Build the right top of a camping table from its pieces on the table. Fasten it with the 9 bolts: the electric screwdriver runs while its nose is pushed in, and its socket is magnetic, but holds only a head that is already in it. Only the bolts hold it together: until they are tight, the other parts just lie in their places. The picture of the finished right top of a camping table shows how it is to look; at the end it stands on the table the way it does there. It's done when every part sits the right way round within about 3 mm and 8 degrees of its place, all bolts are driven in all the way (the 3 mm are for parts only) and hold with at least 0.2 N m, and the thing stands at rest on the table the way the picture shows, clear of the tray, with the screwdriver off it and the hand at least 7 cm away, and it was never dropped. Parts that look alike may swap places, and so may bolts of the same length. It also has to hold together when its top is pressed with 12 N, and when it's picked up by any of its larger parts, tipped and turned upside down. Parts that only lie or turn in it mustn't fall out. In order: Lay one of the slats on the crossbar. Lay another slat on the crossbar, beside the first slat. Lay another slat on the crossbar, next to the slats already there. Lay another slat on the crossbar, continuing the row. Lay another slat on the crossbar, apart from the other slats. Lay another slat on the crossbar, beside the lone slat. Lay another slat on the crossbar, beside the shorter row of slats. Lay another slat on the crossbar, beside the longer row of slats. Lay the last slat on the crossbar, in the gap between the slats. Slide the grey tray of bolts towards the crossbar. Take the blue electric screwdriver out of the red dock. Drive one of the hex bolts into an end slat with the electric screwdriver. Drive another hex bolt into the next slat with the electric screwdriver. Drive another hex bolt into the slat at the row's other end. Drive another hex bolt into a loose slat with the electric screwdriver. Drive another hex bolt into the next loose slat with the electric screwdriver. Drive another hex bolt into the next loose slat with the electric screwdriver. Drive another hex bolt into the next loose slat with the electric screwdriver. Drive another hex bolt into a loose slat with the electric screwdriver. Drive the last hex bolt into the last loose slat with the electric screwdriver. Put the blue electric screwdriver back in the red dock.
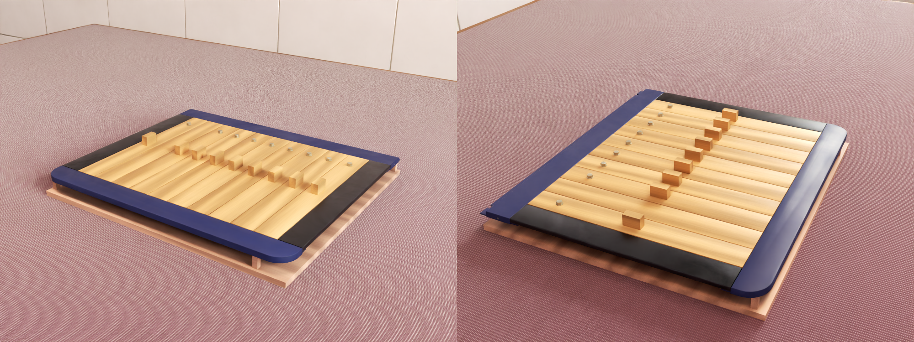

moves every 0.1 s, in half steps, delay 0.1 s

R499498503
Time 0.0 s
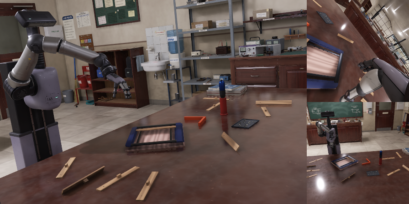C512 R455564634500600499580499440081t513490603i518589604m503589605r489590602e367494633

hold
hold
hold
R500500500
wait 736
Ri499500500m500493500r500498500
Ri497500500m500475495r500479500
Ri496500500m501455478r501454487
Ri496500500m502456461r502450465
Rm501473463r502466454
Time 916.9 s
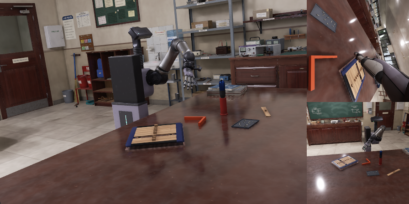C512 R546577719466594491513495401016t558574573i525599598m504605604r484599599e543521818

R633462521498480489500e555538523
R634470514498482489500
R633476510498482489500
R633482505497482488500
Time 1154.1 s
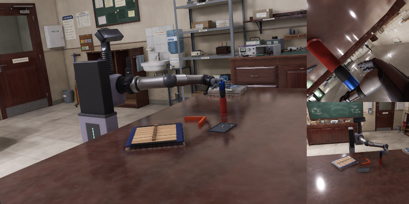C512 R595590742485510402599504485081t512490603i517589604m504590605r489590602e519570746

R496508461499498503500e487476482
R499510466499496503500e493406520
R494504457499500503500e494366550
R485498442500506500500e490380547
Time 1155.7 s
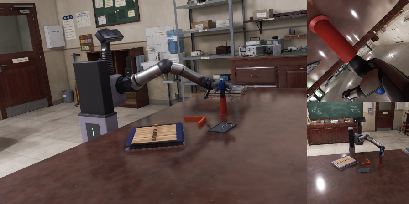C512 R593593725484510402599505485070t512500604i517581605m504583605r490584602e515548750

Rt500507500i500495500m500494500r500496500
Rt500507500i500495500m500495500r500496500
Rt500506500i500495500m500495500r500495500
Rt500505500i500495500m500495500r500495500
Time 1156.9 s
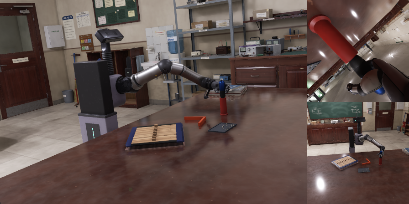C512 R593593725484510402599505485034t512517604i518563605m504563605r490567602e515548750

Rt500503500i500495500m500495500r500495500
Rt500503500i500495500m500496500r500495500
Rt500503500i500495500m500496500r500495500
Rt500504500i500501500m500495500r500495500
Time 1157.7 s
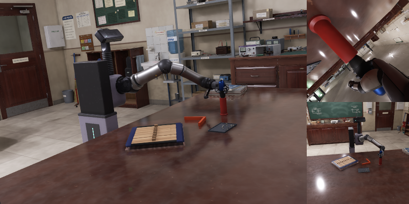C512 R593593725484510402599505485019t513524604i518558605m503553605r490555602e515548750

Rt500504500m500495500r500495500
Rt500504500m500495500r500494500
Rt500504500m500495500r500494500
Rt500504500m500495500r500494500
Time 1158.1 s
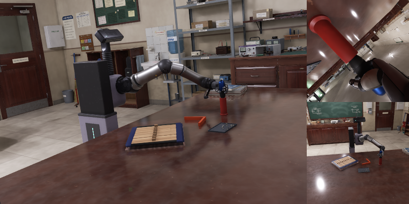C512 R593593725484510402599505485011t513529604i518558605m503547605r490549602e515548750

Rt500504500r500495500
Rt500504500r500499500
hold
Rt501512495i500492498m500496498
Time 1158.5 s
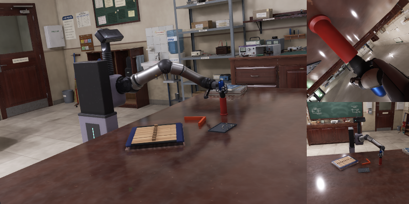C512 R593593725484510402599505485005t513533605i518558605m503542605r490543603e515548750

Rt503526486i499484495m501492496r500499499
Rt506535476i499478491m501489493r500496498
Rt504528481i499485494r501494497
Rt503524485m500492495r501492496
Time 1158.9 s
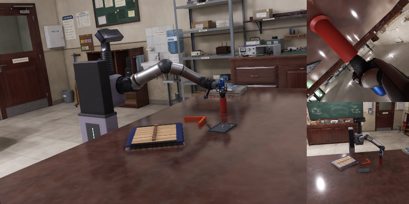C512 R593593724485510402599505485000t514542600i517549603m504538603r489544602e515548750

Rt503522486i500485494m500494497r501494497
Rm500495498r501497499
Rm500496498r500500501
hold
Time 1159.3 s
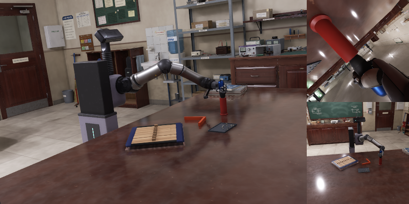C512 R593593724485510402599505485000t514543600i518549603m504535601r490538599e514548750

Rr500499500
Rr500500499
hold
R499492503t501518490i498489495m500498499r500499499e500492512
R499480503t501514493i498491497m500499500r500498499e498478520
R499462503t500512495i498492497e494464529
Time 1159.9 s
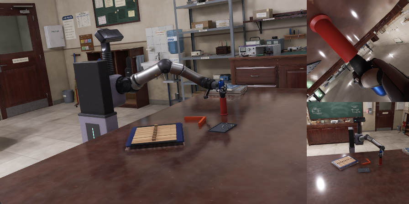C512 R593593724485510402599505485000t514543600i518549603m504535602r490540600e514548750

R499442503t500510495i499493497m500500501e489456532
R497424499t500510496i499493498e483448535
R497406499t499509496i500494498r500500501e477440541
R497392499e473436546
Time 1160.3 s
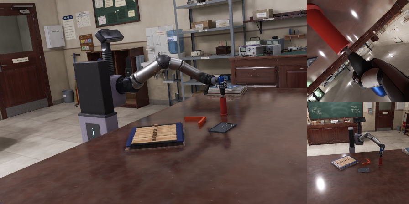C512 R593584724485510402599505485000t514542601i517550603m504536603r490539600e513541755

R497386502t499508497i500494498e472438551
R496394505i500495498m500500499r501500500e474448550
R496412505e478460545
R496438505m500501500
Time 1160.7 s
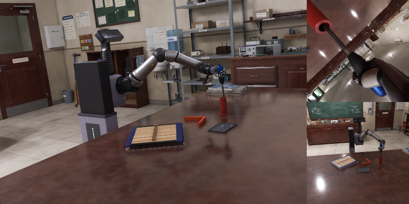C512 R593567724485510402599505485000t514541601i518549603m504536602r490541601e508531763

R497464502t498508497r500499499
Rt498507497r500498499
hold
Rr500499500
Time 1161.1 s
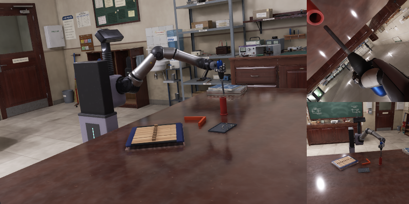C512 R593562724485510402599505485000t514541601i518550603m504537602r490540600e506528766

hold
hold
R497496502502500499500
Rt498506498
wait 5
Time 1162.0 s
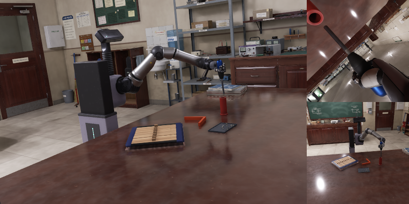C512 R593562725485510402599505485000t514541601i518550603m504537602r490540601e506527766

hold
Rt497507497
Rr500499499
hold
hold
Rt497506498
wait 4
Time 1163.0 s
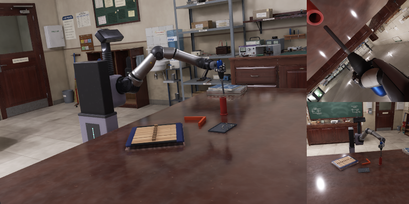C512 R593562725485510402599505485000t514541602i518549603m504537602r490540600e506527766

Rt497507497
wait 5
Rt497506498
hold
hold
Rm500501501
Rt497507497
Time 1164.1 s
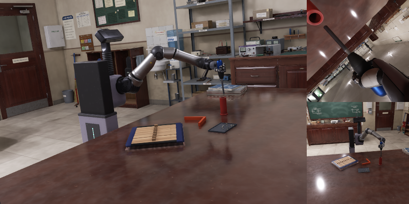C512 R593562725485510402599505485000t514540602i518549603m504537603r490540600e506527766

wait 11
Ri500494498
Rm500499500
hold
Ri499495498
Rm500501500
hold
hold
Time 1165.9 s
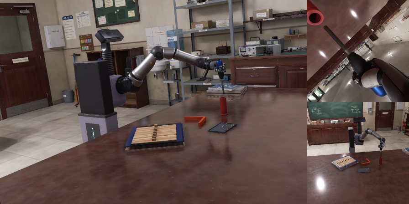C512 R593562725485510402599505485000t514540602i518549603m504537603r490540600e506527766

hold
hold
hold
hold
hold
hold
Rr500500501
hold
hold
Rr500499499
Rr500499499
hold
hold
Rr500499500
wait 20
Rr501499499
hold
Rr500498499
Ri500495499
hold
hold
hold
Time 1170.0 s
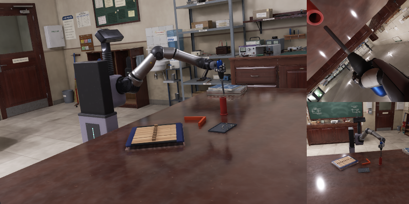C512 R593562725485510402599505485000t514540602i518549603m504537602r490539600e506527766

Rr501500500
hold
R497496495500498500500e501498506
R495496480499496505500r500499499e496494509
R491496457495490512500e491488512
R485498426491484521500e485482513
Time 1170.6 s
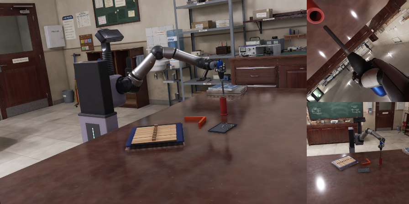C512 R593562723486509401599506486000t514540602i518549603m504537602r491540600e506527767

R474496399489478529500r499500500e481478515
R464494382491478536500e481480515
R450488379492478537500e483482519
R433480384495484540500r501499500e482482524
